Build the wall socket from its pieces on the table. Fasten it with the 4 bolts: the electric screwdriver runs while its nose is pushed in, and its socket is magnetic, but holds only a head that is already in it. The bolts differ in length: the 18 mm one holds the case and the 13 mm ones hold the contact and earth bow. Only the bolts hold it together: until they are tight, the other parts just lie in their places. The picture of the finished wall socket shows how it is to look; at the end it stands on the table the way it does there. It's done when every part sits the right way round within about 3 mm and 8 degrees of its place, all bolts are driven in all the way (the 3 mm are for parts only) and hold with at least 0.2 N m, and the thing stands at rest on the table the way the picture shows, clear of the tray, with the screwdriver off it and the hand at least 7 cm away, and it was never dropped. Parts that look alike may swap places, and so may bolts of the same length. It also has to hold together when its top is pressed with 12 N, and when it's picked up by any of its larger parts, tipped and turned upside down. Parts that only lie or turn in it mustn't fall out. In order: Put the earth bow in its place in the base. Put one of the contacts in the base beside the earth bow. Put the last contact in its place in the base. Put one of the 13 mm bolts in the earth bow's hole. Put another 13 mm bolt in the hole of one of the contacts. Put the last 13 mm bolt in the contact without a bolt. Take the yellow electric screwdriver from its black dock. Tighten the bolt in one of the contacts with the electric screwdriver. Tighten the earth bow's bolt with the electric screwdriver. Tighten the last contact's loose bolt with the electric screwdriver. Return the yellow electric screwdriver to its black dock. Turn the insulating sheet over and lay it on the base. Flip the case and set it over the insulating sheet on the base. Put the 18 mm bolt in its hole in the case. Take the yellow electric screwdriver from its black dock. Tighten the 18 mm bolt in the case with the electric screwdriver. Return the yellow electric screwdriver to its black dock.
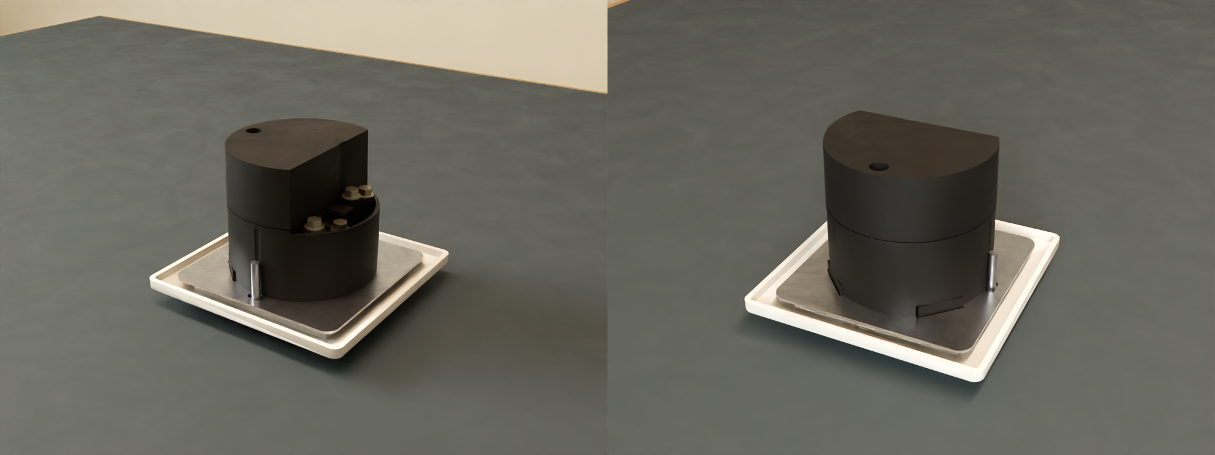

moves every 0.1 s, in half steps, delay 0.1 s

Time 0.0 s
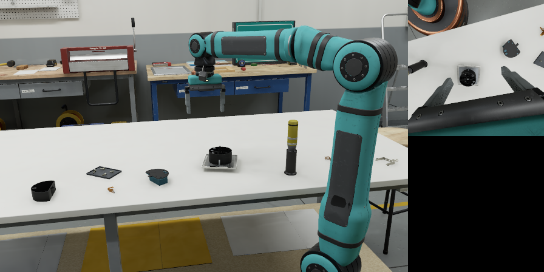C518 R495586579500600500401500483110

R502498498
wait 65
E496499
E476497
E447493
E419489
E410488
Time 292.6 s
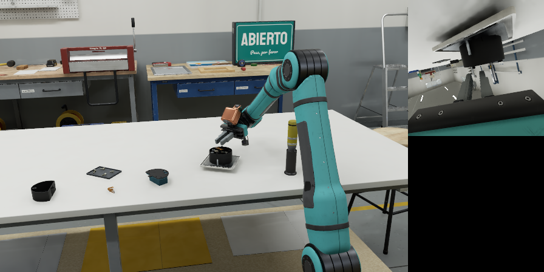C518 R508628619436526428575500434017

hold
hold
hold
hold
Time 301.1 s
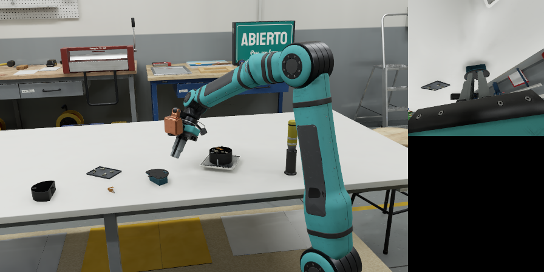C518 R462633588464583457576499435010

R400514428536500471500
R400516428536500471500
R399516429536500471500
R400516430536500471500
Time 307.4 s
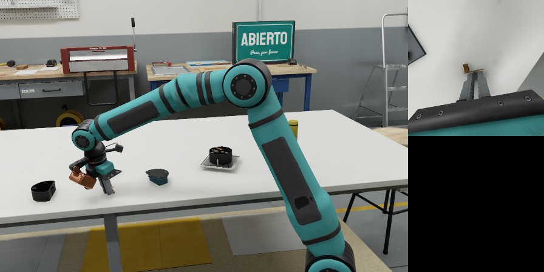C518 R408650552514598517576500435010

R502498499502500499503
R502498499502500499495
hold
hold
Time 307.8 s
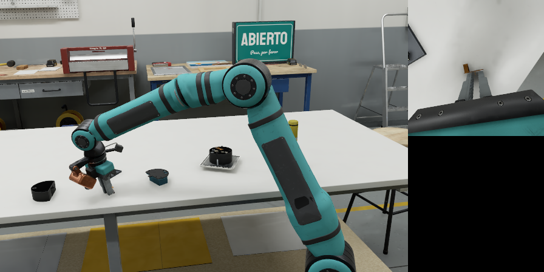C518 R408650552515597517576500435010

hold
R502498499501500502494
hold
hold
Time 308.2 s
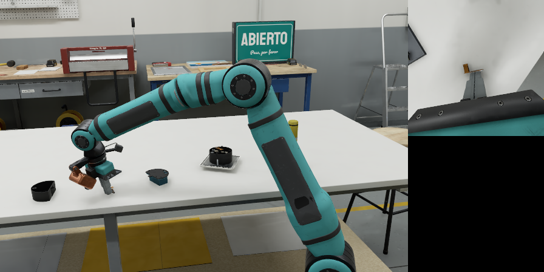C518 R408650552515597517576500435000

R504492499
R504484499
R504468499
R503456497
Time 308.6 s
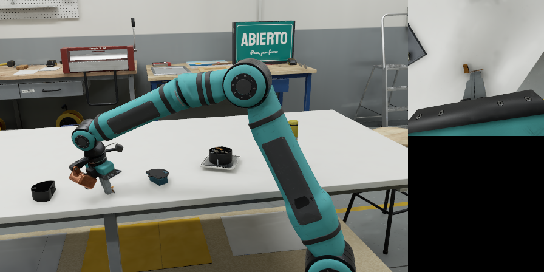C518 R408650552515597518576500435000

R502456499
R502464499
R500478500
R502488499
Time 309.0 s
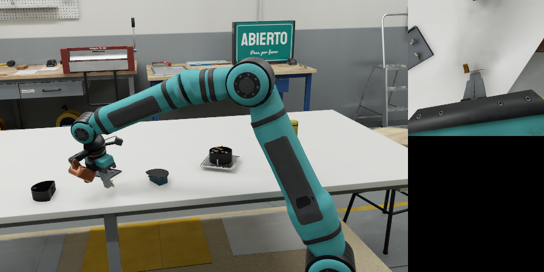C518 R408643552514597518576501435000

hold
hold
hold
hold
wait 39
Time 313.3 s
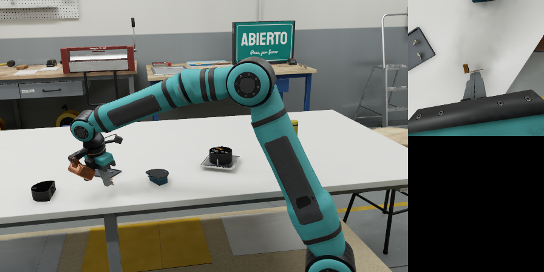C518 R408642552515597518576500435000

R506492500497502503500
R511486504495506504500
R523478509491516508500
R536472514487524512500
R546466517485532516500
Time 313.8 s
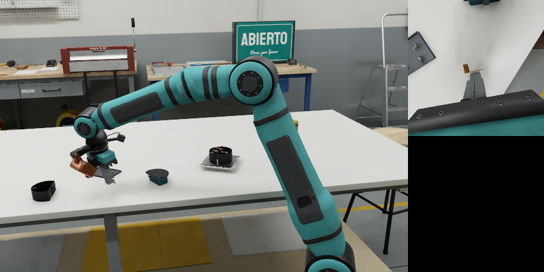C518 R411640553512599512571500430000

R551462520484536518500
R553460522485538519500
R555464524486540520500
R559468528489542519500
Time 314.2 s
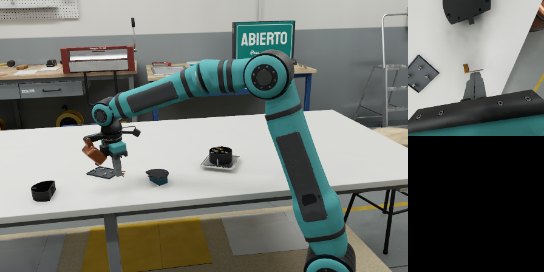C518 R420634557503600502554500416000

R560472529491542518500
R562476532493542517500
R563476534494544517500
R565478537496544516500
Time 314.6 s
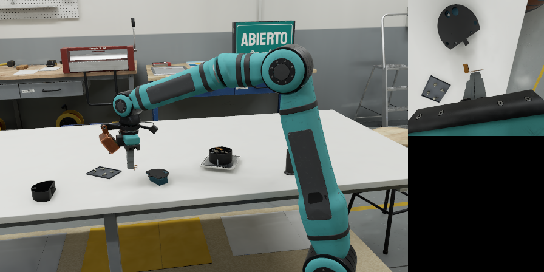C518 R429630562493600498535500406000

R565482538497544516500
R565486537498544514500
R564486536500546512500
R564488536501546512500
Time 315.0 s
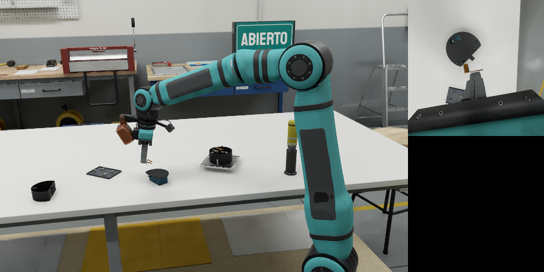C518 R439628568484599498509500400000

R564486537501546512500
R563486537502544512500
R563486535503544514500
R564486535506544513500
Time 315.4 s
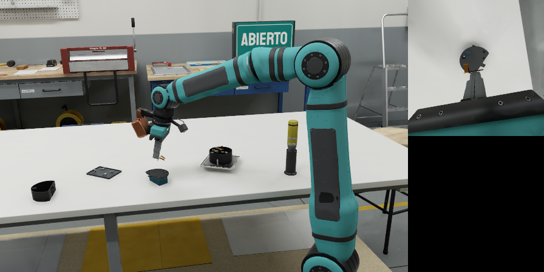C518 R450626575477597504482500402000

R567488537507544515500
R567486539508544514500
R567488538508542516500
R563486536510542518500
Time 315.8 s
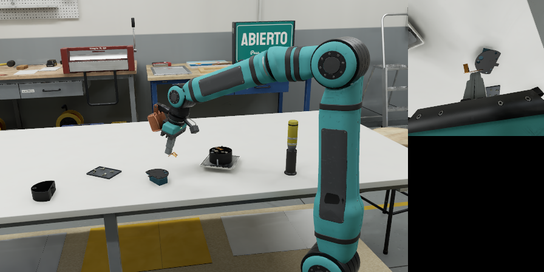C518 R462624582470594515455500411000

R563486535513540520500
R559486533517540520500
R556488532518540519500
R554490534520538520500
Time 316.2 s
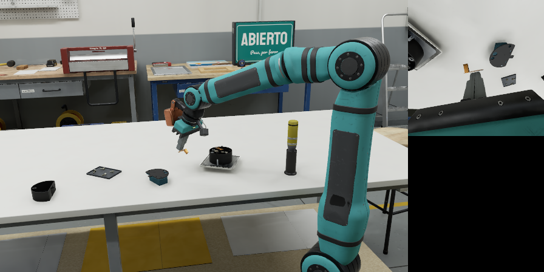C518 R472622588465589530435500424000

R554492535523538520500
R555494534524536519500
R554492533526534519500
R553492534529534519500
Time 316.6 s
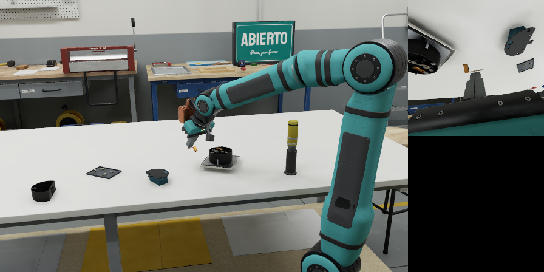C518 R480621593464581546422501438000

R552494531528532519500
R549498528529530517500
R546500528530528516500
R543500526532528513500
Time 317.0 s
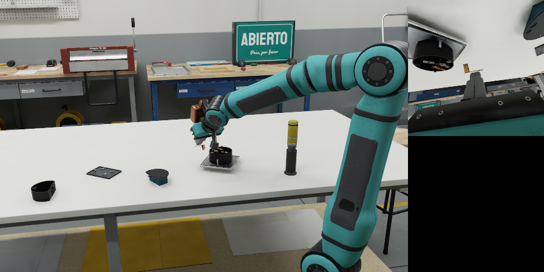C518 R489621599466566567411500455000

R540502527532526512500
R539502526532526512500
R541502527534526512500
R544504527536526511500
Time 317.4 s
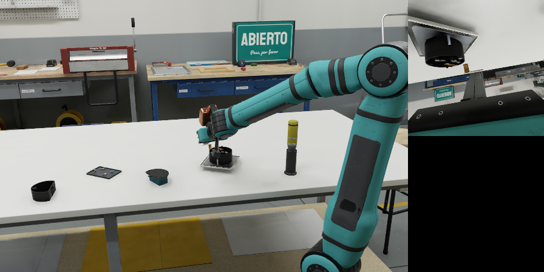C518 R495622603472553580406501467000

R543506524539526510500
R540506522537524508500
R532508514529518507500
R521506508520512504500
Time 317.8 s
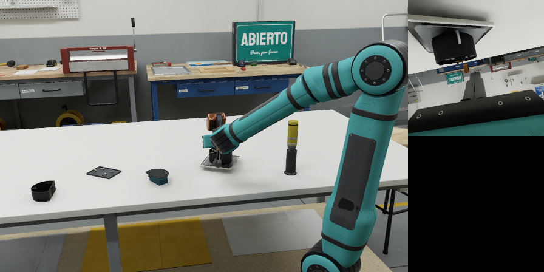C518 R503624608483532593402501482000

R511504504512508502500
R506502501
R502502498502502500500
hold
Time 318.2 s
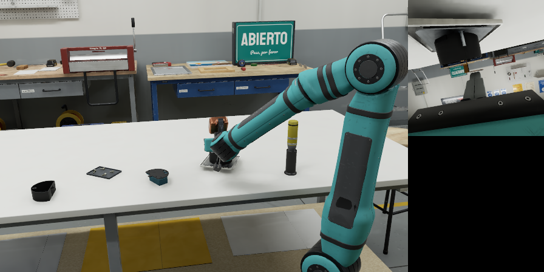C518 R504625608486527595401501485000

hold
hold
R502496498
hold
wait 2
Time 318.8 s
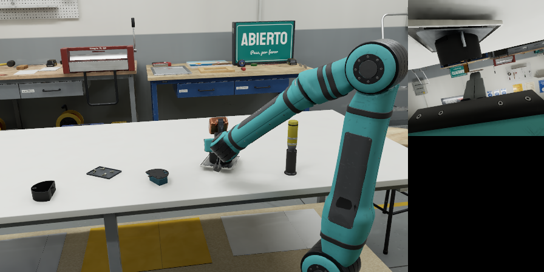C518 R504625608486527595401501486000

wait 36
R502498498
R504502499
R504504499502500500500
R504506499
R502504498
R500504498
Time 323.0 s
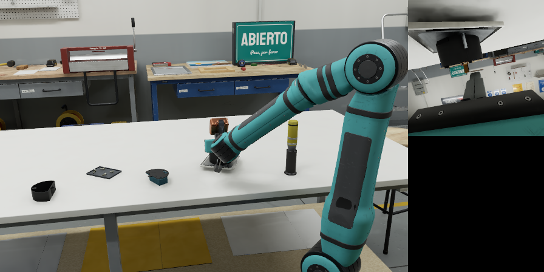C518 R505626608486527595401501485000

R500504498
R500504498
R500504498
R502504498
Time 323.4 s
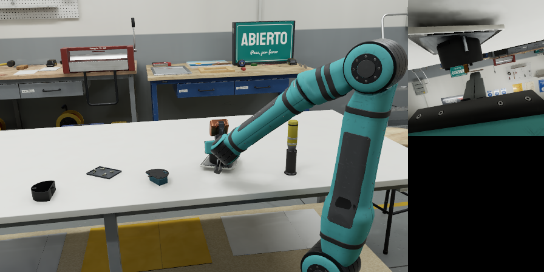C518 R505627608486527595401501486000

R502506498
R502506500
R502508500
R502510498
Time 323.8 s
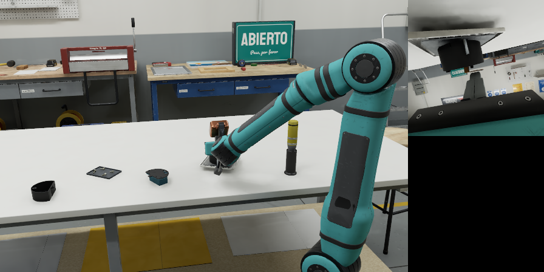C518 R505628608486527595401501485000

R503510496
R503508496
R500506498
R500504498
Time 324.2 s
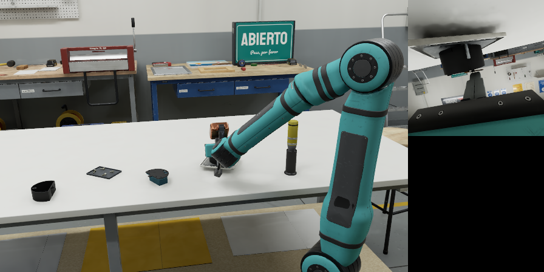C518 R505630608486527595401501486000

R500504498
R500504498
hold
hold
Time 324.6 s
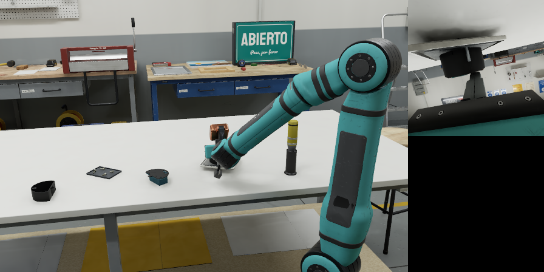C518 R505631608486527595401501485000

R502500500
hold
hold
R502498498
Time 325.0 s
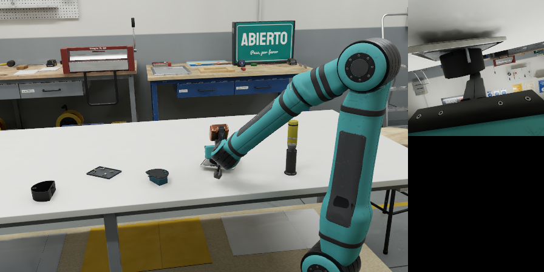C518 R505632608486527595401501485000

hold
hold
hold
hold
